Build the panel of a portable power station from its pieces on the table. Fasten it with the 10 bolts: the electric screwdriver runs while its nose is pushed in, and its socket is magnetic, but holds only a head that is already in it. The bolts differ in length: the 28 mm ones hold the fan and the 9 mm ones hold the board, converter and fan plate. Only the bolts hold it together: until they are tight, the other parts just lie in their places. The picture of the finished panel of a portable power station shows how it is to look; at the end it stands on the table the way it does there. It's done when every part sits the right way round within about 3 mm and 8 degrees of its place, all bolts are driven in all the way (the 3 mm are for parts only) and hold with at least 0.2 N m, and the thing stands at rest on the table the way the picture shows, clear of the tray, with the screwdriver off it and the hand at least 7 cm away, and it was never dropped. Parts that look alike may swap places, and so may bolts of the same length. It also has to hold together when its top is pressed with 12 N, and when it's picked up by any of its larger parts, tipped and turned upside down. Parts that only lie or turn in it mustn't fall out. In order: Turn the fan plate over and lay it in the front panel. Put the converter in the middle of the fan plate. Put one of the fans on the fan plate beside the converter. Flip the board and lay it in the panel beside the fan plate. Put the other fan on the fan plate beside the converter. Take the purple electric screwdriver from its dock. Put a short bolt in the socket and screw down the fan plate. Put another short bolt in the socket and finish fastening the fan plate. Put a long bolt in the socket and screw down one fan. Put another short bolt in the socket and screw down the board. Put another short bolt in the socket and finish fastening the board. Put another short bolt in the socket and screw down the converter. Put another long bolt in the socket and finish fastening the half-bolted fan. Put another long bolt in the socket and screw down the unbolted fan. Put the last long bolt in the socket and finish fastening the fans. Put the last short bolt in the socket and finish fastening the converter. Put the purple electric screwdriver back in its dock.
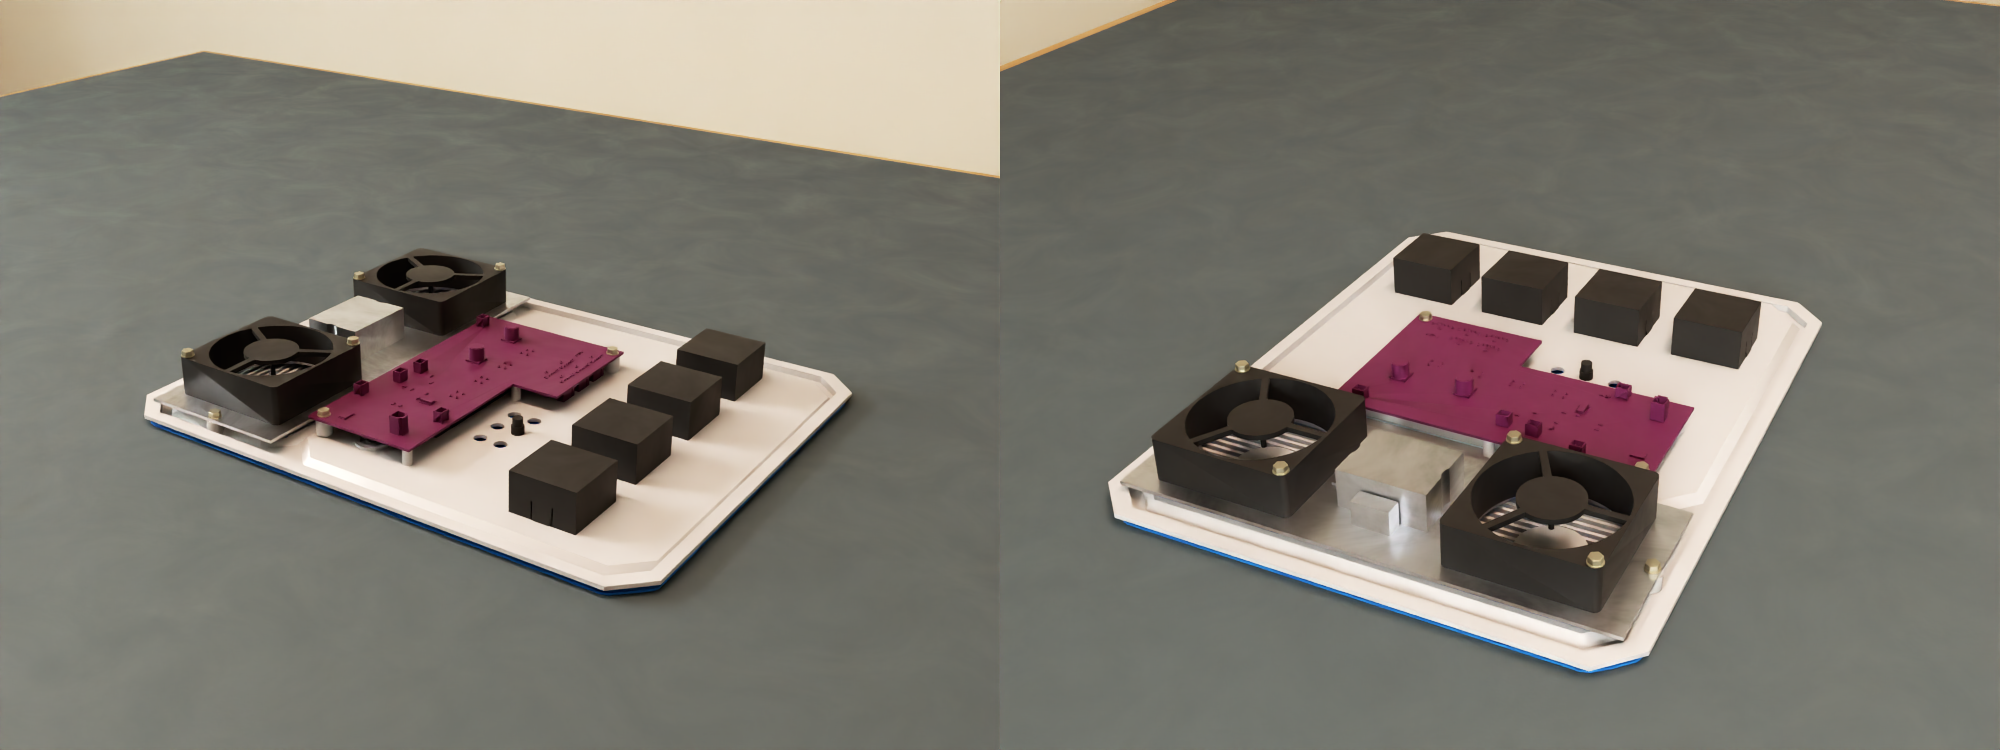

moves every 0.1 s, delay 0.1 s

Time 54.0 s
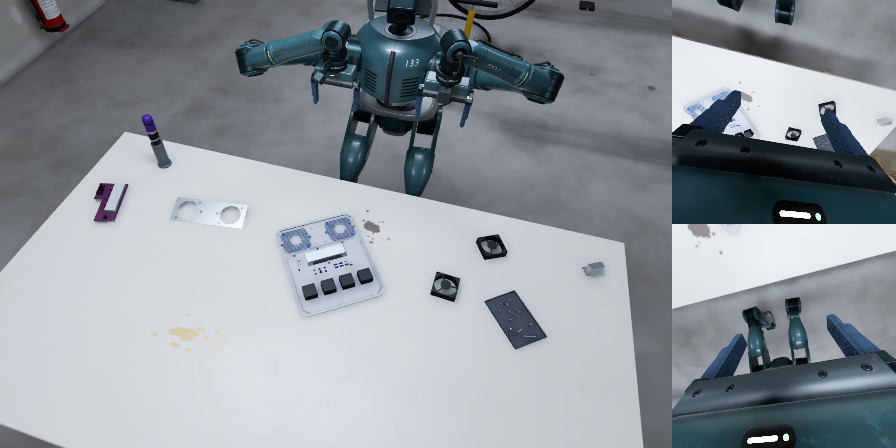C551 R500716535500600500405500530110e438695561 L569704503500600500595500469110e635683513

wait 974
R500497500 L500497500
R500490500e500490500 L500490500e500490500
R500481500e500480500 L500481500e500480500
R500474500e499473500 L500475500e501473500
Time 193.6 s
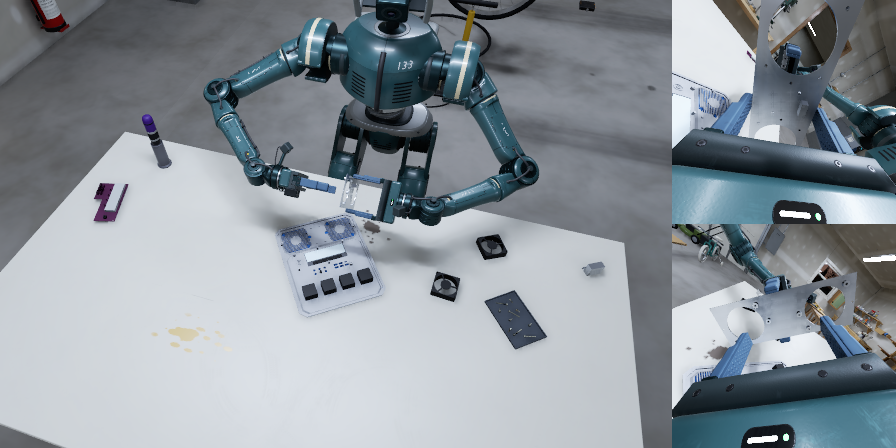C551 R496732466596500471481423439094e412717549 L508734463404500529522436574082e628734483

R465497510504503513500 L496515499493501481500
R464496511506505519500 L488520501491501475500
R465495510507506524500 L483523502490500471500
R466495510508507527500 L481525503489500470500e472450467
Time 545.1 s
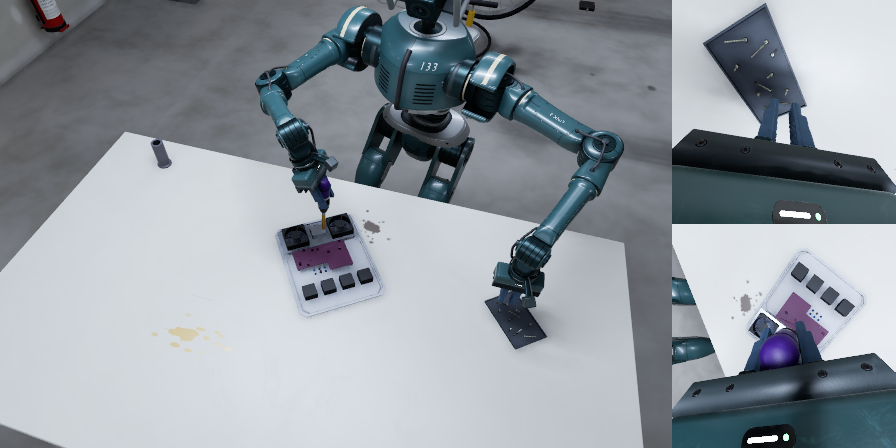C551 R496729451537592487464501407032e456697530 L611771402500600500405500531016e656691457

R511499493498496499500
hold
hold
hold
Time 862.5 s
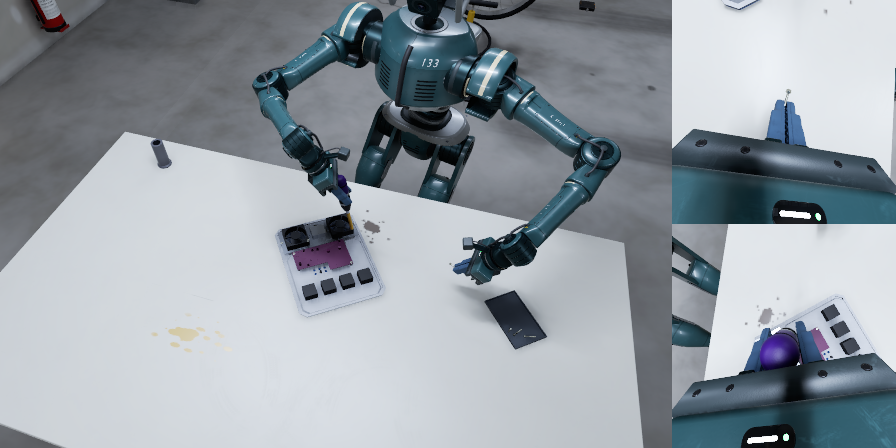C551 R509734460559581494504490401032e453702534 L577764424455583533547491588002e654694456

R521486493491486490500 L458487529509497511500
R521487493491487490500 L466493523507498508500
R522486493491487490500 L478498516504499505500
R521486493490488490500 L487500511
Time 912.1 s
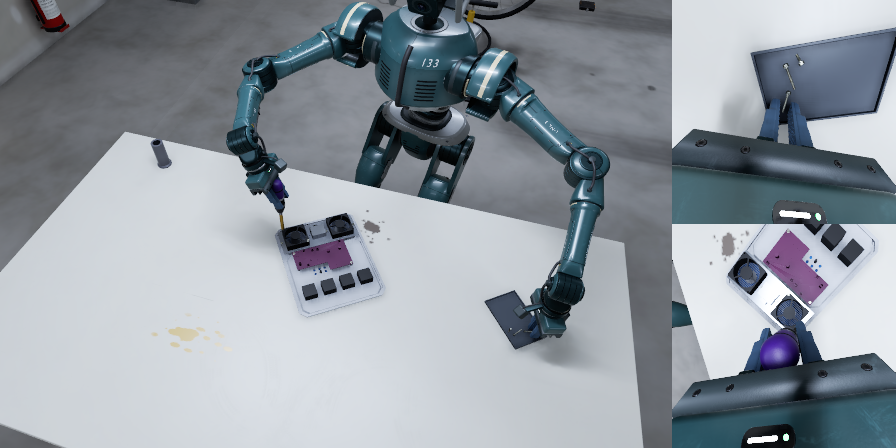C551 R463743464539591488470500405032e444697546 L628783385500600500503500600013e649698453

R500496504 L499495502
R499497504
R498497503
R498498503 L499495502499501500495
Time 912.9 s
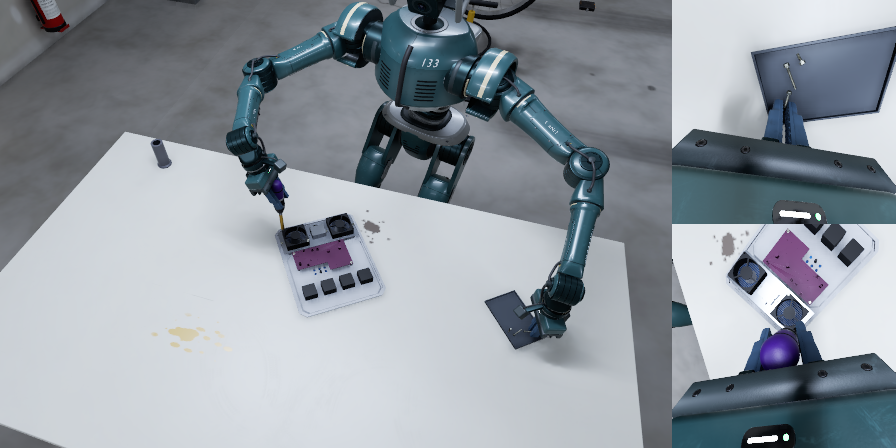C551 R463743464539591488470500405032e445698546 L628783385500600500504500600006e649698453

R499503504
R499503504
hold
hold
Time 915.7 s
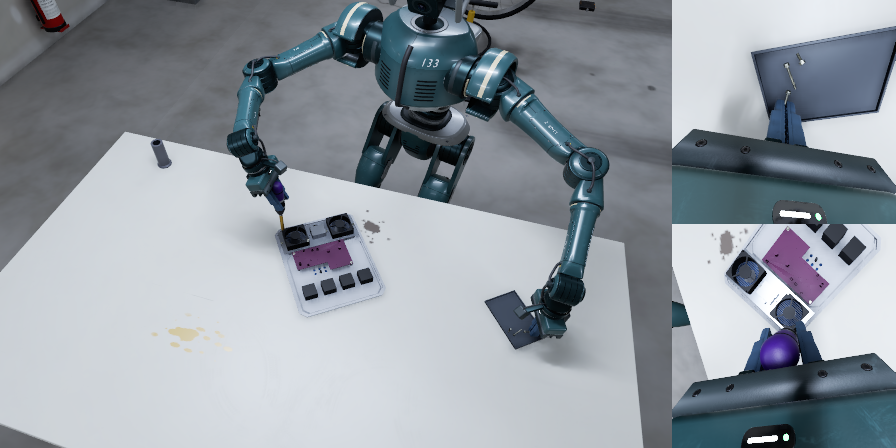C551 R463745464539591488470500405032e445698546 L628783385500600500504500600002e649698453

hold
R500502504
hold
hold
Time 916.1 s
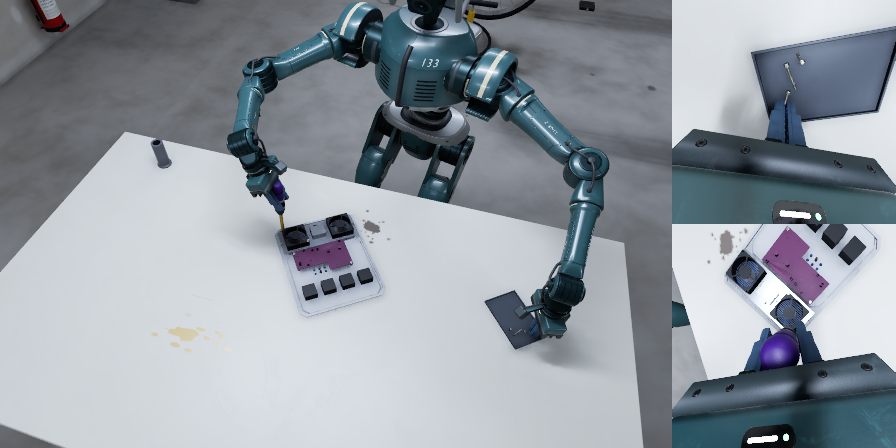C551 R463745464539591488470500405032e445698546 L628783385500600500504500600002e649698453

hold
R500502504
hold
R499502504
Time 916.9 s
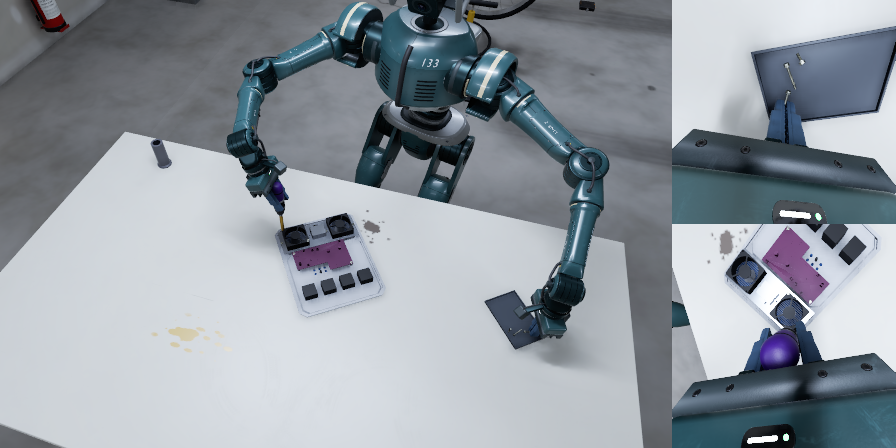C551 R463745464539591488470500405032e445698546 L628783385500600500504500600002e649698453

R500502504
hold
hold
hold
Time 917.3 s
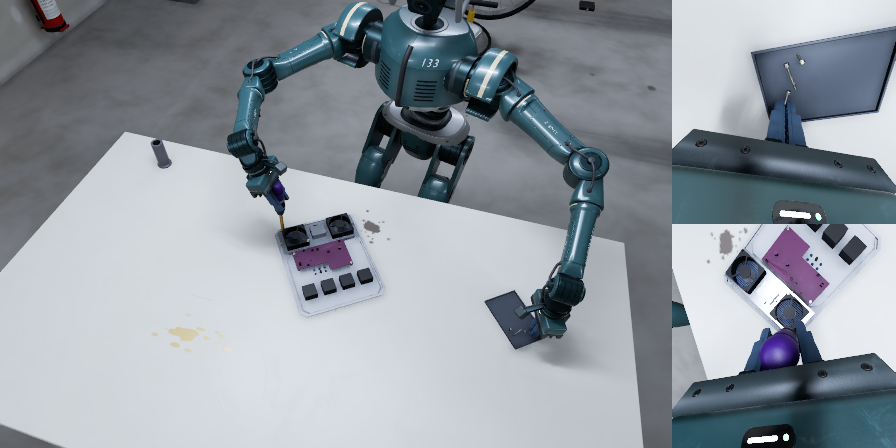C551 R463745464539591488470500405032e445699546 L628783385500600500504500600002e649698453

R500502504
hold
hold
hold
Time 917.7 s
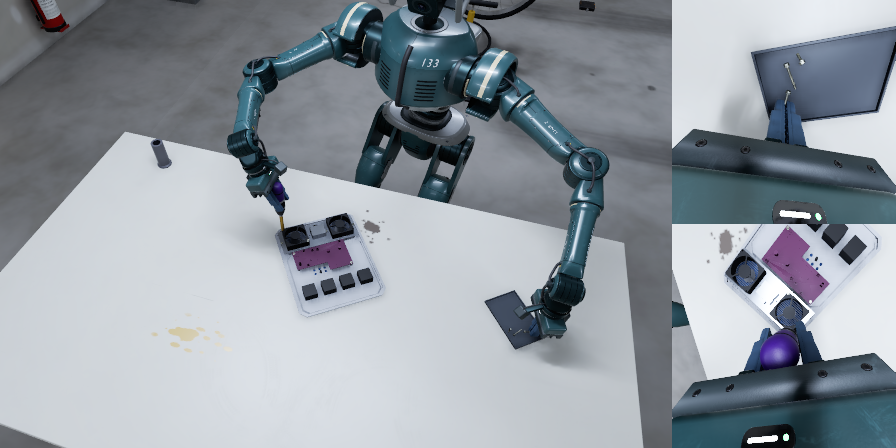C551 R463745464539591488470500405032e445699546 L628783385500600500504500600002e649698453

R500502504
hold
R500502504
hold
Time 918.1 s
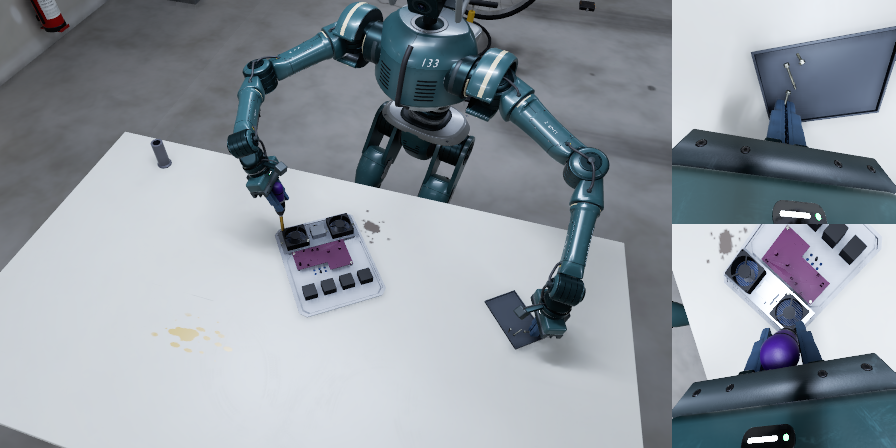C551 R463746464539591488470500405032e445699546 L628783385500600500504500600002e649698453

hold
R500502504
hold
hold
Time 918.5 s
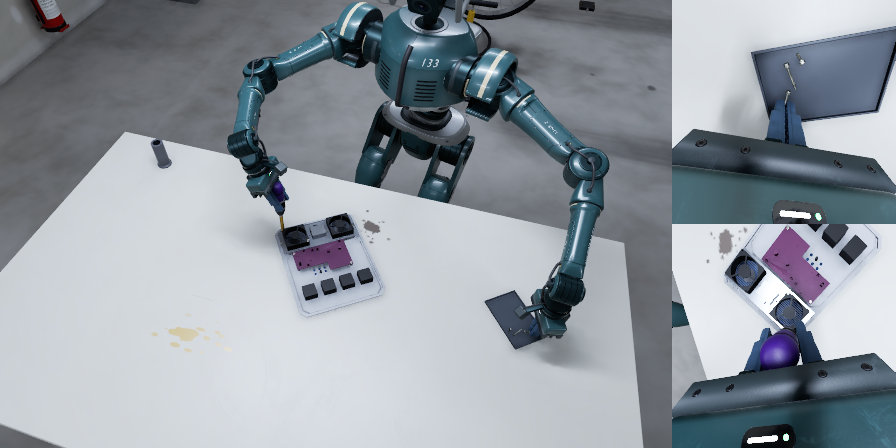C551 R463746464539591488470500405032e445699547 L628783385500600500504500600002e649698453

hold
hold
hold
hold
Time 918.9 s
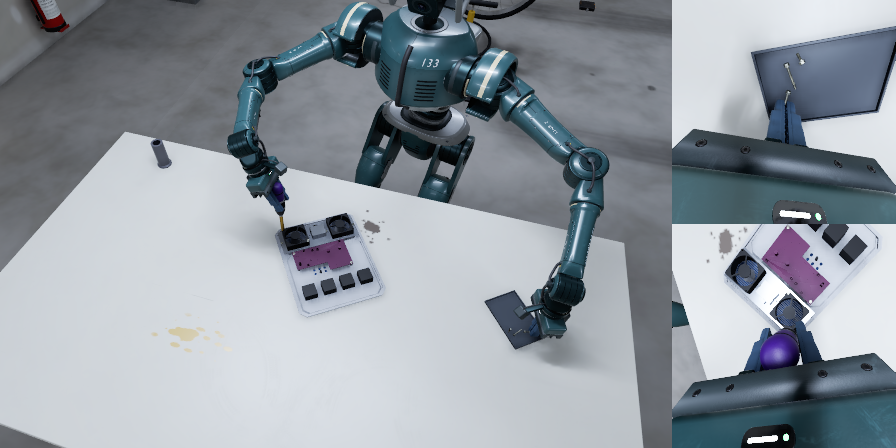C551 R463746464539591488470500405032e445699546 L628783385500600501504500600002e649698453

hold
hold
hold
hold
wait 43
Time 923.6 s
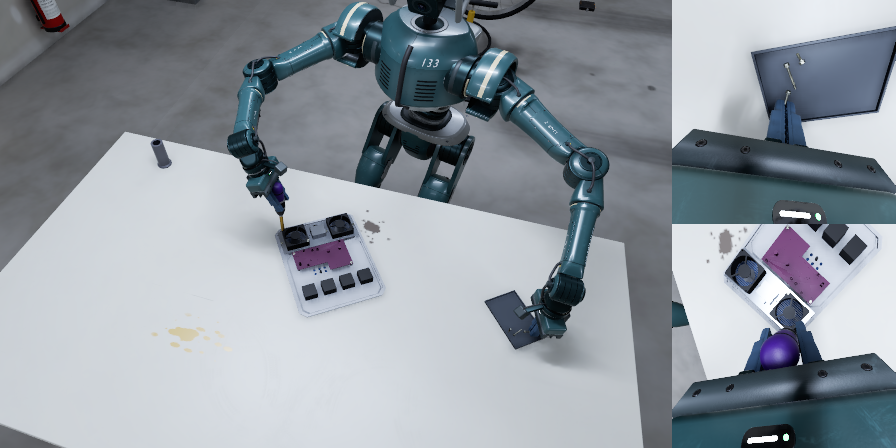C551 R463746464539591488470500405032e445699547 L628783385500600501504500600002e649698453

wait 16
L500494503
R500499504 L500490503
R500496504 L498485504
R501488504499499499500 L491477508500501502500
R505482503499498498500 L482473515502503505500
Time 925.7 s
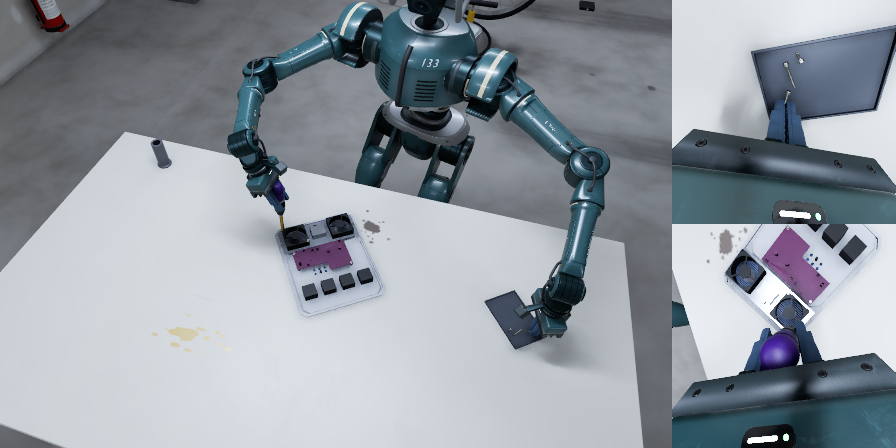C551 R463745464539591488470500405032e445698547 L628782385500600500504500600002e649697453

R515477500498494496500 L470475524505505509500
R525475497496490495500 L460478531507506512500
R533479496495487493500 L454480536508507514500e506490503
R539483495494485491500 L452480538508507514500
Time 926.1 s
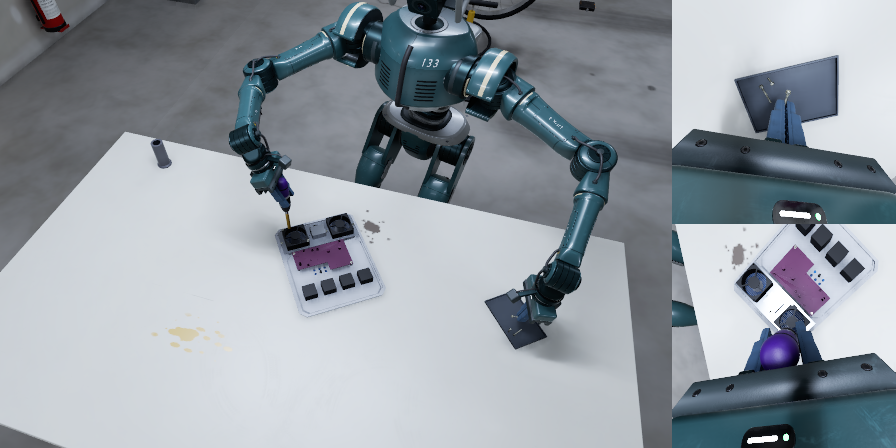C551 R469739463544589489478499403032e446697544 L616774393489599507510494599002e653695455

R541486493494484490500 L452481537507507515500
R542487492493484490500 L452482537507507516500
R542487493492485490500 L452482537507507516500
R542486493492485490500 L451481537507507516500
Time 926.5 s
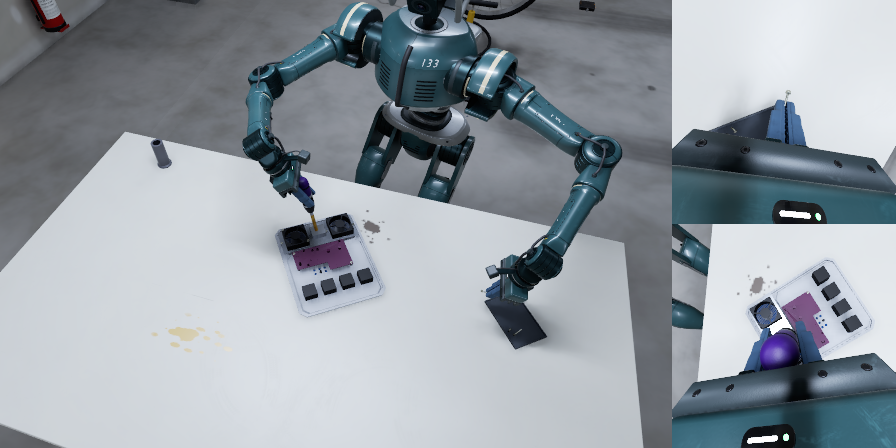C551 R486735459557582493499492400032e450699537 L597768408470593519522487597002e655693456

R541486493492485490500 L452481537506507516500
R541486494491486490500 L452481537505507517500
R541487495490487490500 L453481536505506517500
R541486494490487489500 L453481535505506516500
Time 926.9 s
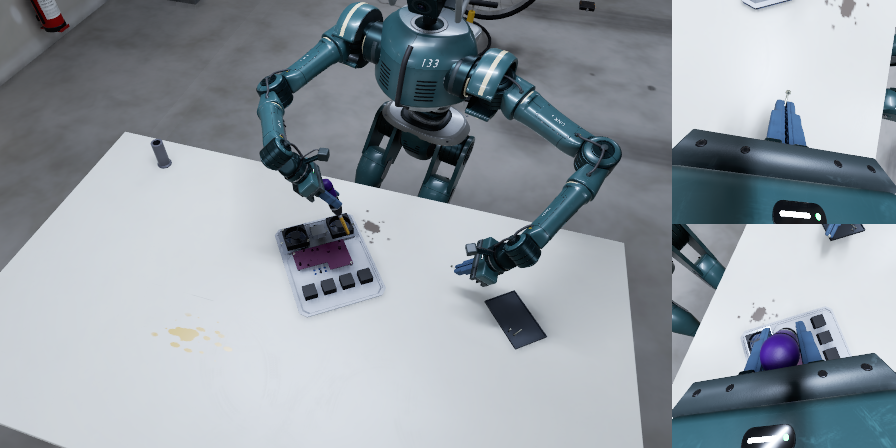C551 R503731455569572498518480404032e457702530 L577762422452582532535485592002e655694456

R541486494490487489500 L459487531504505513500
R541487494490487489500 L465493527503503511500
R539489495489489489500 L477498520
R537491495490490490500 L486501513500501503500
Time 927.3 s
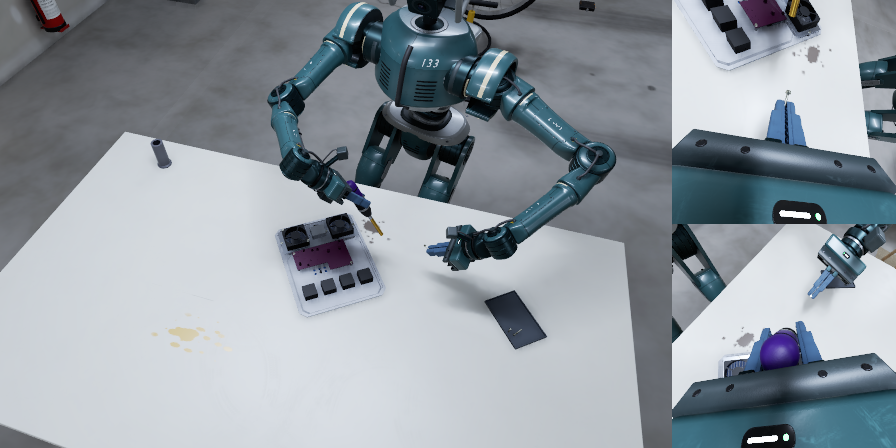C551 R520727451579561503532464412032e466704523 L560758435440569540544486589002e652696455

R530497496493493493500
R522501497496496496500
R512503500498499498500
R506501502
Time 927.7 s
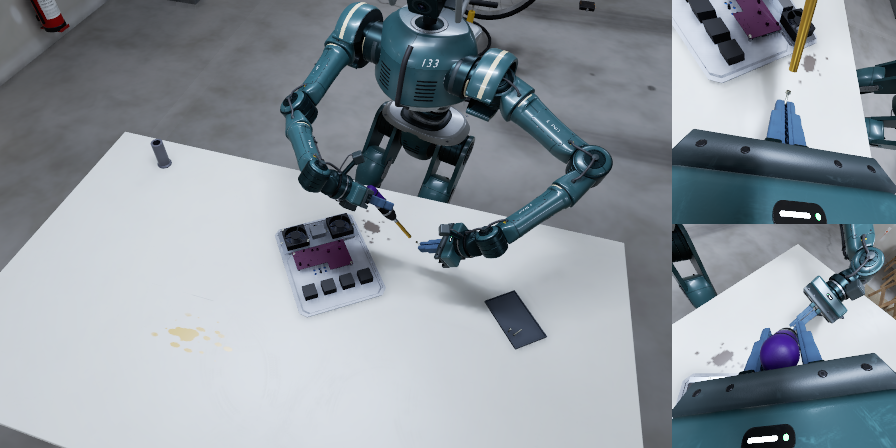C551 R534727447585553506536452420032e474707518 L556760437438567541545487588002e651698454

R502499503
hold
hold
hold
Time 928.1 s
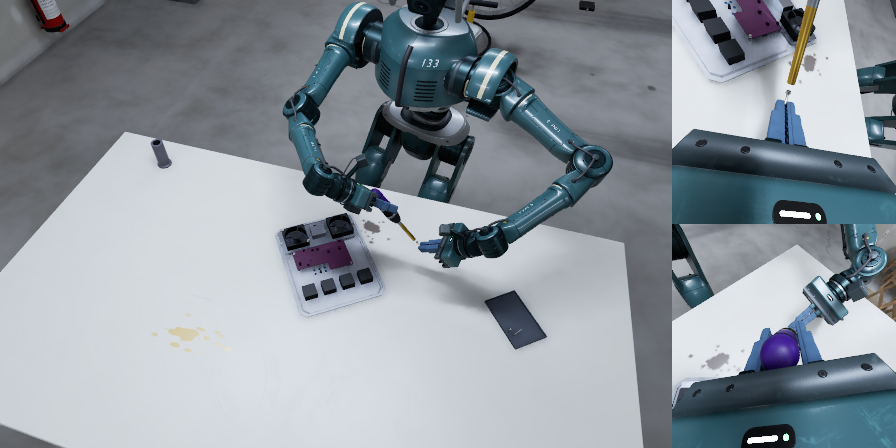C551 R535729447585553506536451421032e475708518 L557759437439567541545487588002e651698454

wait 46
R500497503
R502497501
R504497500500500501500
R504497501
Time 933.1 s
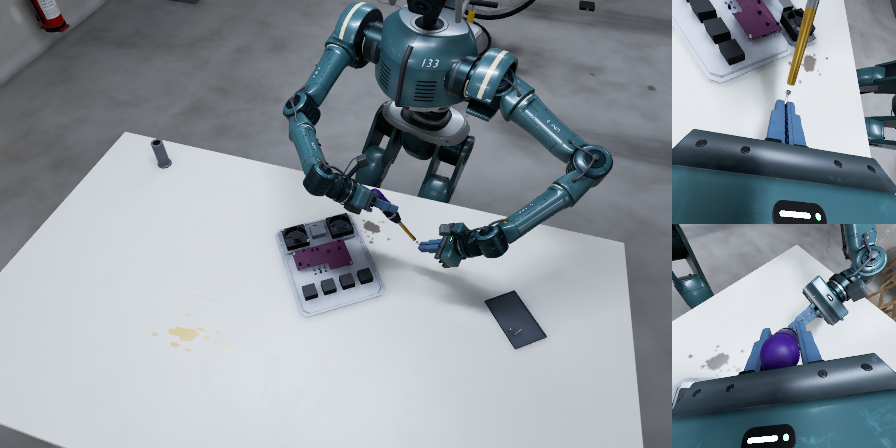C551 R536729447585553506536451421032e476707517 L557759437439567541545487588002e651698454

R503499502
hold
R501499503
R499499504
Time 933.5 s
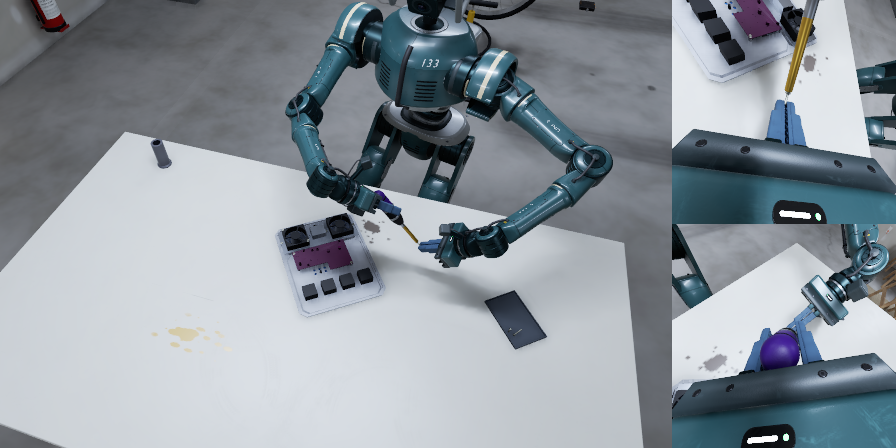C551 R538729446584554507537452420032e477707516 L557759437439567541545487588002e651698454

hold
R499498503
R500497502
R501496502
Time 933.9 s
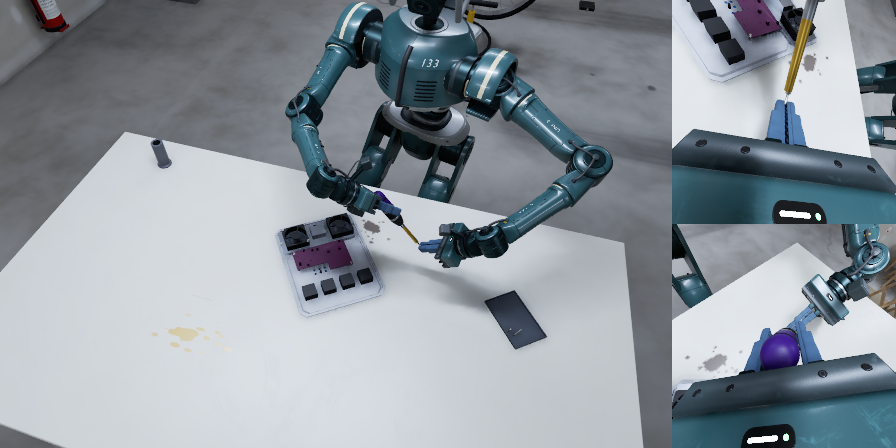C551 R537730446584553507537452420032e477707516 L557760437439567541545487588002e651698454

R501496503
R501496504
R501497506
R500498506
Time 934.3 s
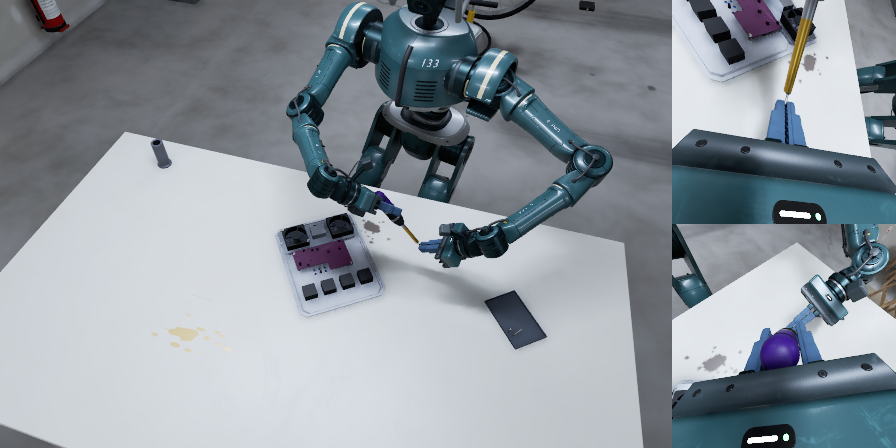C551 R538729445584554507537452420032e478707516 L557759437439567541545487588002e651698454

R499499505500501499500
R499499503504505498500
R500498501508510497500
R501497500514519496500
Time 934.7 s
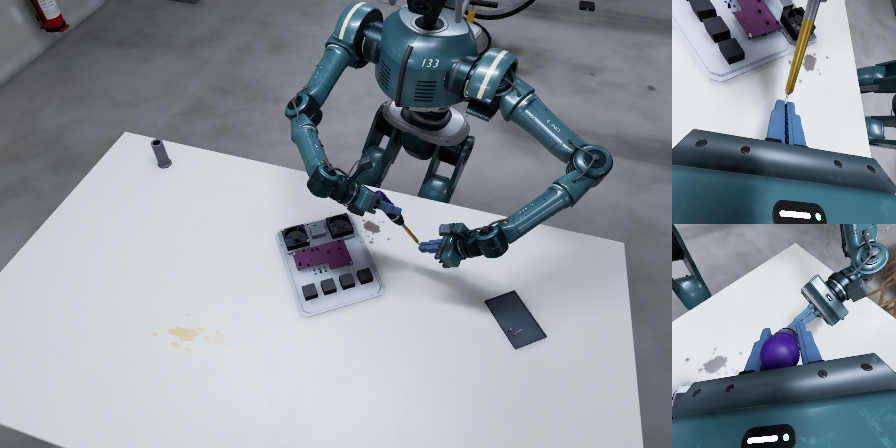C551 R538730446585553505534453418032e476708517 L557760437439567541545487588002e651698454

R501496500520526494500
R501497500522529493500
R500497499522529493500
R500497499523529493500
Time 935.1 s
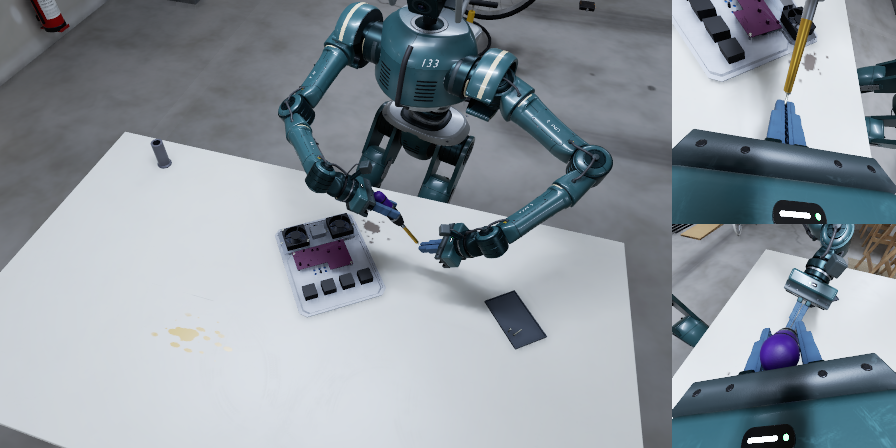C551 R538729444588547489501475403032e470712523 L557760437439568541545487588002e651698454

R499497500522529493500
R499498500521528493500
R499498501519525493500
R500498502509511497500
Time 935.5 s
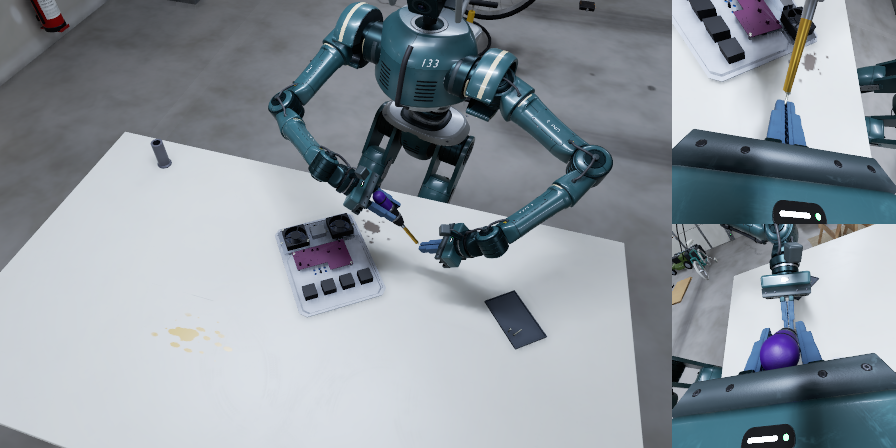C551 R538729443583545468460508409032e462713529 L557760437439568541545487588002e651698454

R500497504498498500500
hold
R501498504497497500500
hold
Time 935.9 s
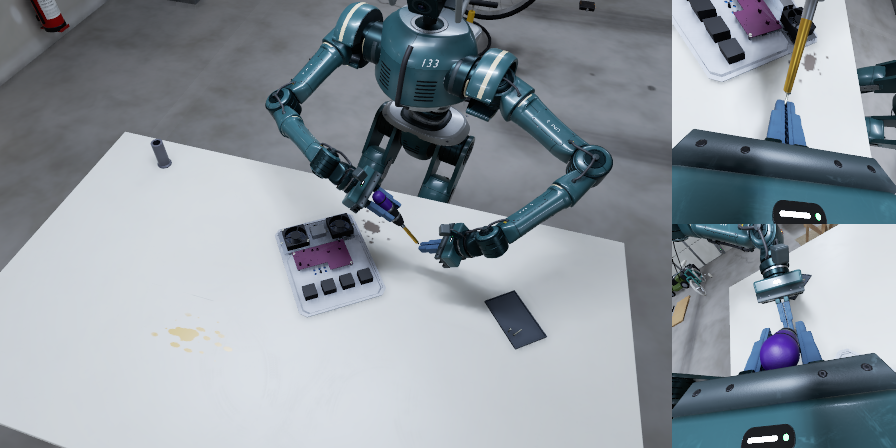C551 R538729443582545464454514412032e461713530 L557760437439568541545487588002e651698454

hold
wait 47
R499497504
R498496505
R498496505500500499500
